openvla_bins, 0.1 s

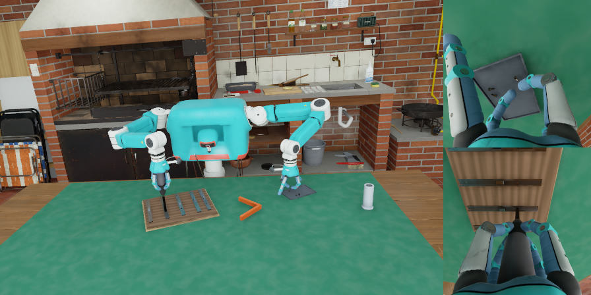R -263 171 1491, 6 94 34, -48 33 -81, 22, tips 0 -17 123, 16 0 123, 0 19 122, -18 0 123. L 336 199 1652, 7 94 34, -74 -18 65, 9, tips 0 12 111, 96 0 109, 0 -11 111, -95 0 110. Base. Camera 1543, -7 -94 -33

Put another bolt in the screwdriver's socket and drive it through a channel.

128 128 128 128 128 128 15 128 128 128 128 128 128 128 128 128 128 128 128 128 128 128 128 128 128 19 128 128 128 128 128 128 128 128 128 128 128 128 128 128 128
